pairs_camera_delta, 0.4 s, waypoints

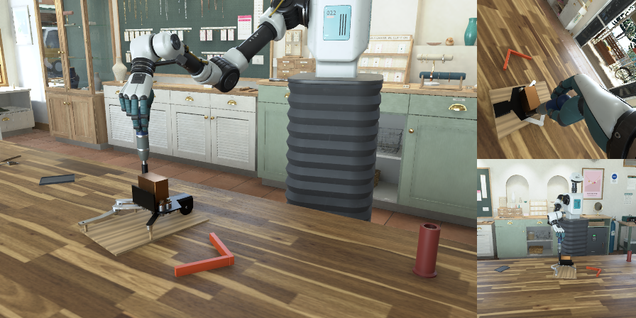R -252 -88 1113, -3 97 26, -6 26 -97, 22, tips 16 27 124, 24 63 125, 7 67 125, -10 43 55, -22 42 50. Base. Camera 474, 0 -96 -27

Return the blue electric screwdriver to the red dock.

position x=-2 y=-24 z=-6 rotation rx=+0.2 ry=+0.0 rz=-0.1 grip=-15 thumb thumb_x=+3 thumb_y=+31 thumb_z=-12 index index_x=-2 index_y=-11 index_z=-3 middle middle_x=-2 middle_y=-18 middle_z=-8 ring ring_x=+0 ring_y=+0 ring_z=+0 little little_x=+0 little_y=+0 little_z=+0 | base forward=+0 left=+0 turn_left=+0.0
